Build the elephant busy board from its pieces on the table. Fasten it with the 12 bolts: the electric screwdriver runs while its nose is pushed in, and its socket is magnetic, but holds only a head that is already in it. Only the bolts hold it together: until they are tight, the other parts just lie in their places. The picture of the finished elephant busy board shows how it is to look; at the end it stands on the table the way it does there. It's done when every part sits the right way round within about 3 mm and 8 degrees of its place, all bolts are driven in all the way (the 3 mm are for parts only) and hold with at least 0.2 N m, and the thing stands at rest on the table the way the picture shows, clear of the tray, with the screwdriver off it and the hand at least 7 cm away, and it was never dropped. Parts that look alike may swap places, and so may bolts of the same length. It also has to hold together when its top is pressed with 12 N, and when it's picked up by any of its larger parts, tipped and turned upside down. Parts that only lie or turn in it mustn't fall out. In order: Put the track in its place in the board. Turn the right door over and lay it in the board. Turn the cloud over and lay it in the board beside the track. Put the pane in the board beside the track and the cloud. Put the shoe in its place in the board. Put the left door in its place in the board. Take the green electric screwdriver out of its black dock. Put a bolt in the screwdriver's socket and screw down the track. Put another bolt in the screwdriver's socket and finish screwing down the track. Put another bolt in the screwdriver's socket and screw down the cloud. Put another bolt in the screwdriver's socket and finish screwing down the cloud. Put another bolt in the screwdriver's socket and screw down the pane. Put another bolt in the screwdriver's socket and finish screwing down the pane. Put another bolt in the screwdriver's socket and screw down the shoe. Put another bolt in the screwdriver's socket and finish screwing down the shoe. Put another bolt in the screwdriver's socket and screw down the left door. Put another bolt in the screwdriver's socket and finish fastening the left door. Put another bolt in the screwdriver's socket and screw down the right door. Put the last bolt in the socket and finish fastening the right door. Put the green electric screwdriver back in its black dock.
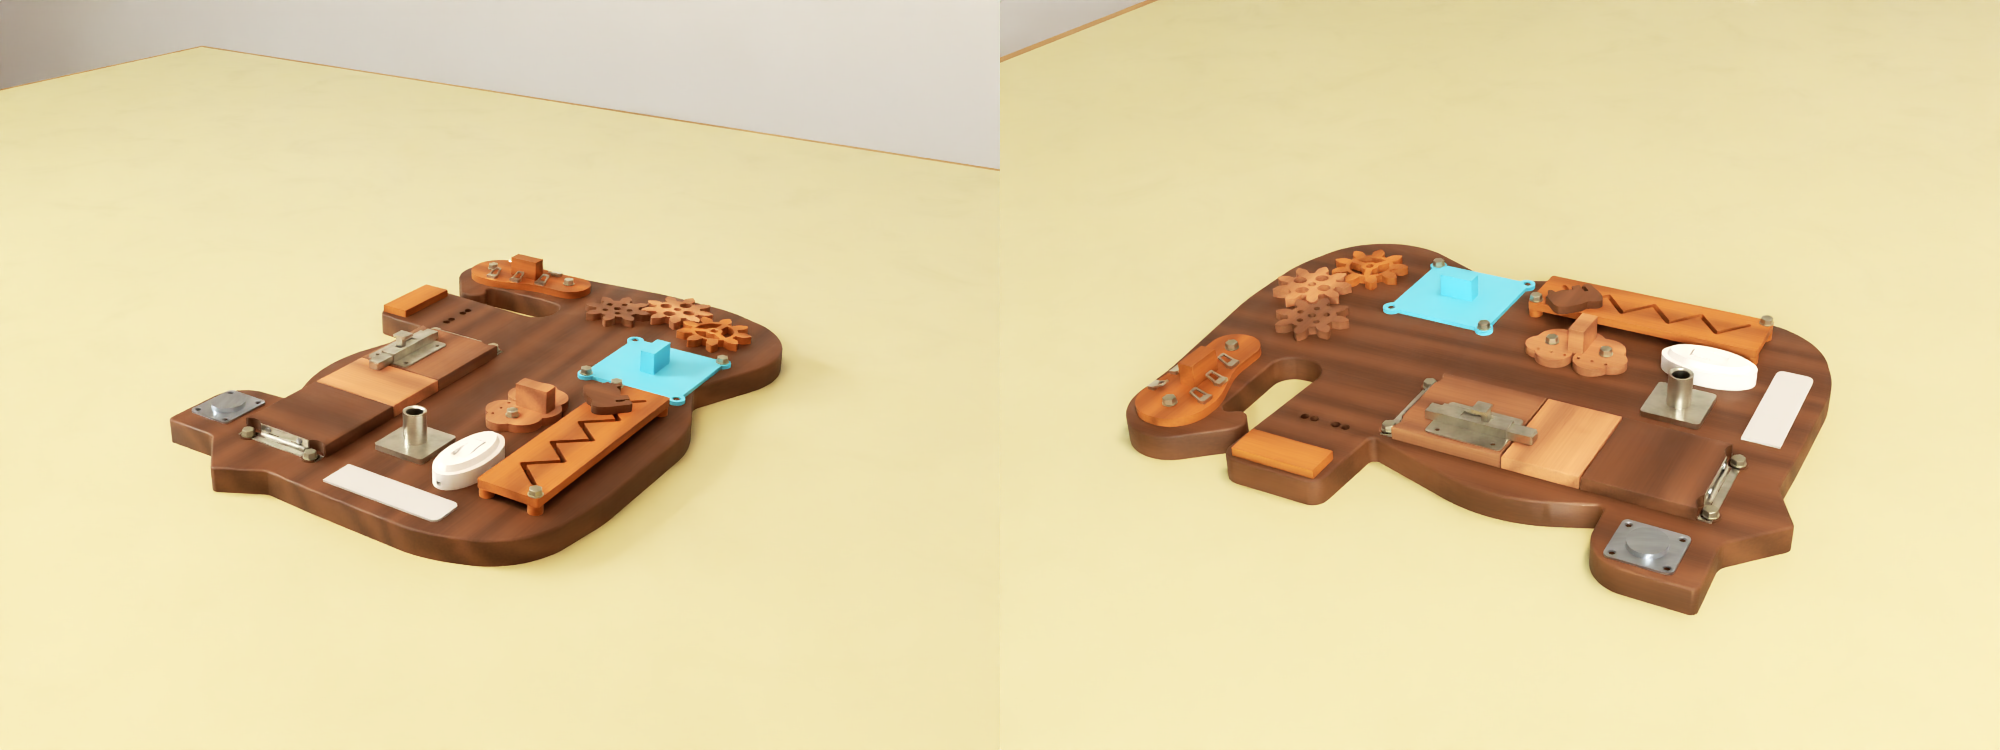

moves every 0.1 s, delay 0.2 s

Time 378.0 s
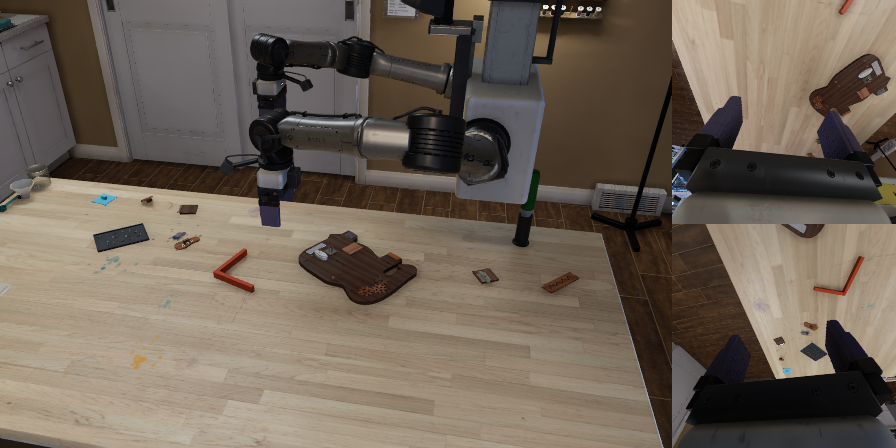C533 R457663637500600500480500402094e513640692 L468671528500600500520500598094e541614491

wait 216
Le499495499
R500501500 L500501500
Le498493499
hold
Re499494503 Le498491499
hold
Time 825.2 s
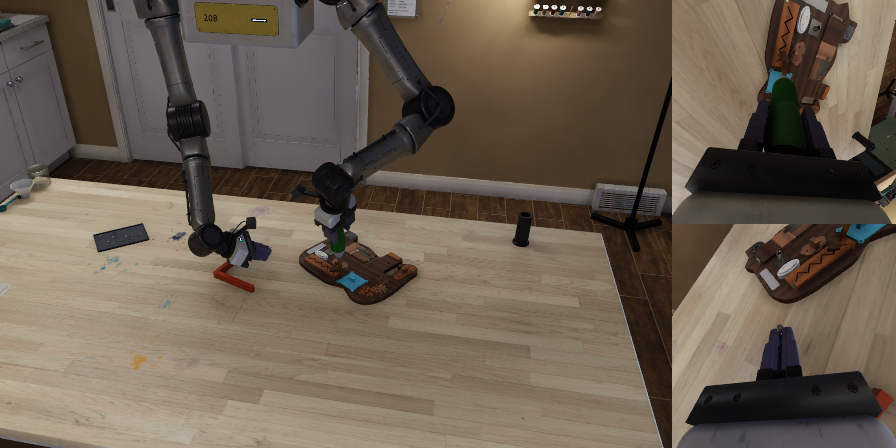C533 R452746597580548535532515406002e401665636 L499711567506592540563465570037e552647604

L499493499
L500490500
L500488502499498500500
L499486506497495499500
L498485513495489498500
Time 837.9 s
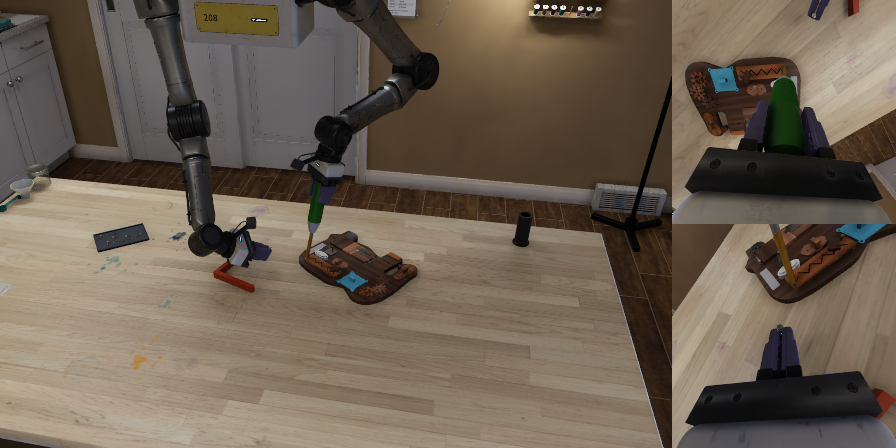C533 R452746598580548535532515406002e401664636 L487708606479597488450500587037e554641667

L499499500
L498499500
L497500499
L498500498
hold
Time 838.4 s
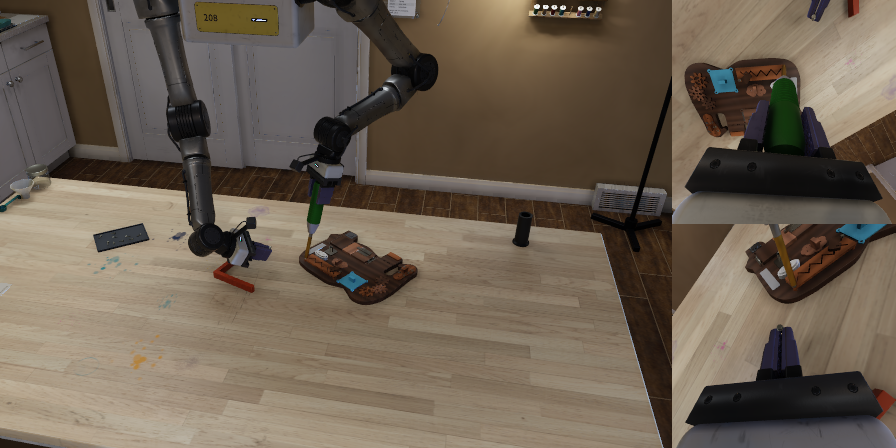C533 R452746598580548535532515406002e401664636 L487708606479597487450501586037e553641667

L499500499
hold
hold
hold
hold
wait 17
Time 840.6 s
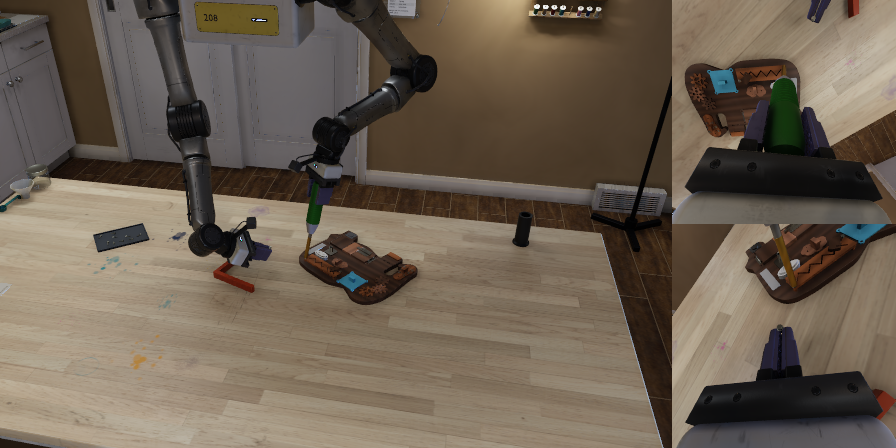C533 R452746598580548535532515406002e401664636 L486708606480597488450500587037e553642666

hold
hold
hold
hold
hold
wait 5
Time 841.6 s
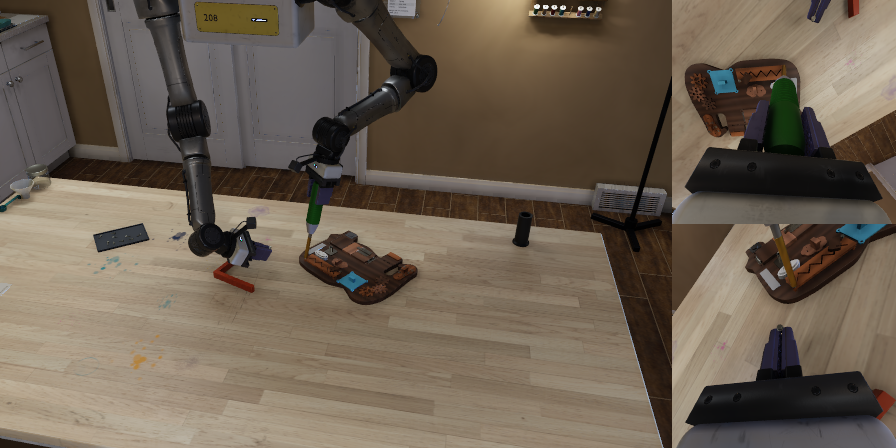C533 R452746598580548535532515406002e401664636 L486708606480597488450500587037e553642666

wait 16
L498500499
L497499499500500499500
L495499498501500498500
L495498497501500498500
L495499497501500498500
L494499496502500498500
L494499496502500497500
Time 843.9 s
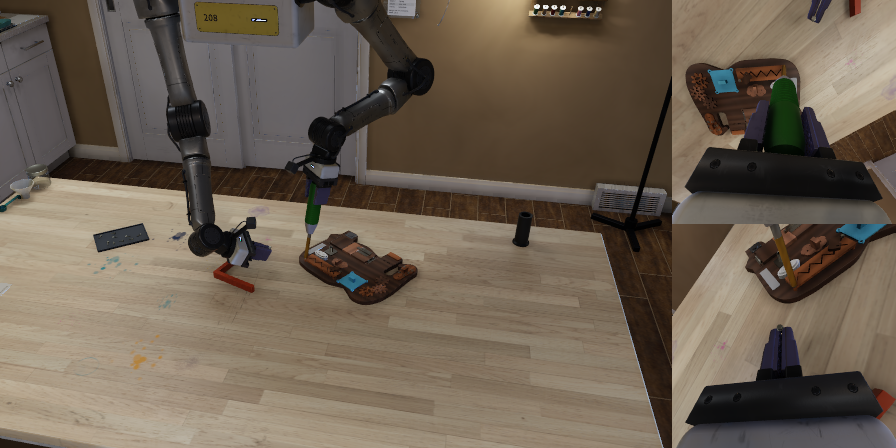C533 R452746598580548535532515406002e401664636 L485708605483598490450500587037e549645665

L495499498
L498500500
hold
hold
hold
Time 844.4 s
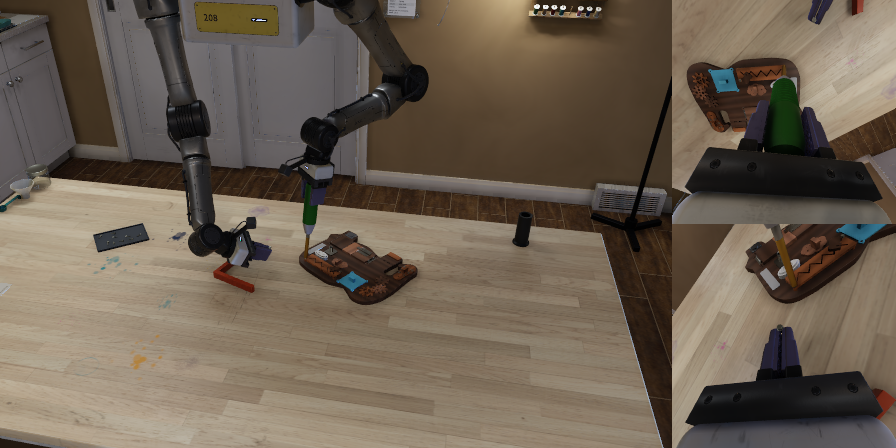C533 R452746598580548535532515406002e401664636 L483707604487599492450501587037e547647663

hold
hold
hold
hold
hold
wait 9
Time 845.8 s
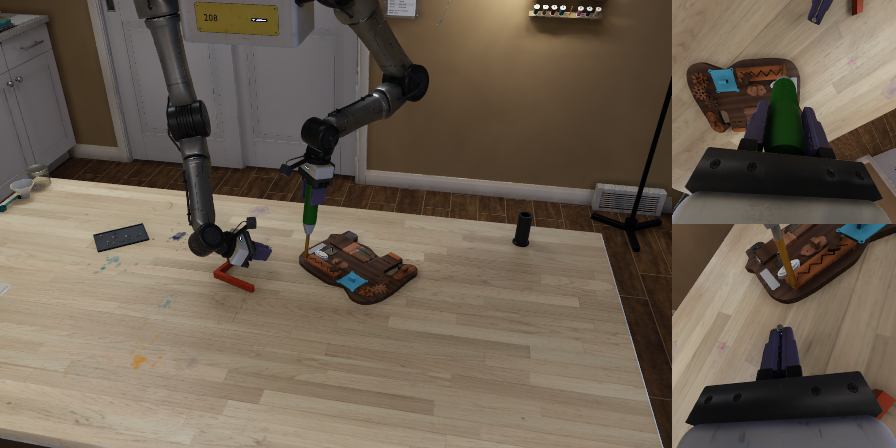C533 R452746598580548535532515406002e401664636 L483707604487599492450500587037e547647663

hold
hold
hold
hold
hold
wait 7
